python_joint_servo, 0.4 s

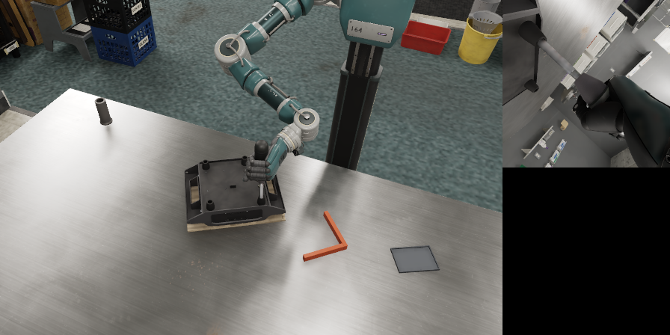R joints 60 34 -88 98 -11 -91 4, 622 -187 213, 42 -90 -14, 86 44 -27, 0, tips 37 64 103, 19 34 73, 5 33 74, -9 28 70, -21 27 70. Torso joints 763. Base. Camera 1330 145 1010, -65 -27 -71, -39 92 1
arm.servo_j([1.041, 0.585, -1.540, 1.712, -0.194, -1.596, 0.075])
arm.gripper.move(0.000)
arm.move_thumb(0.037, 0.064, 0.103)
arm.move_index(0.019, 0.034, 0.073)
arm.move_middle(0.005, 0.033, 0.074)
arm.move_ring(-0.009, 0.028, 0.070)
arm.move_little(-0.021, 0.027, 0.070)
torso.move(0.763)
base.move(0.000, 0.000, 0.000)

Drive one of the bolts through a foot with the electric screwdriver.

arm.servo_j([1.052, 0.583, -1.562, 1.702, -0.190, -1.595, 0.090])
arm.move_thumb(0.034, 0.074, 0.097)
arm.move_index(0.021, 0.042, 0.053)
arm.move_middle(0.006, 0.041, 0.051)
arm.move_ring(-0.011, 0.040, 0.051)
arm.move_little(-0.022, 0.040, 0.045)
